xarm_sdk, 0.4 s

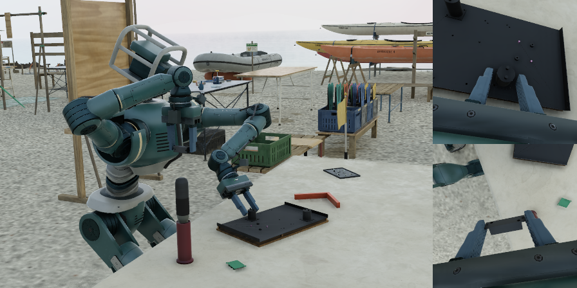R 329 -273 1046, 0 0 -100, 100 -6 0, 62. L 457 -77 805, 68 -30 -67, -40 -92 0, 39. Base. Camera 1135 -1646 1379, -44 87 -20, 90 45 -3
right.set_servo_cartesian([329.0, -273.1, 1046.4, -179.8, -0.1, 86.3])
right.set_gripper_position(479)
left.set_servo_cartesian([457.3, -76.7, 804.9, 179.7, -48.2, -23.4])
left.set_gripper_position(301)
base.move(0.0, 0.0, 0.0)

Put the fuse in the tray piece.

right.set_servo_cartesian([328.9, -273.1, 1046.5, -179.9, 0.2, 86.2])
right.set_gripper_position(403)
left.set_servo_cartesian([446.2, -71.8, 843.4, 179.7, -48.2, -23.5])
base.move(0.0, 0.1, 0.0)
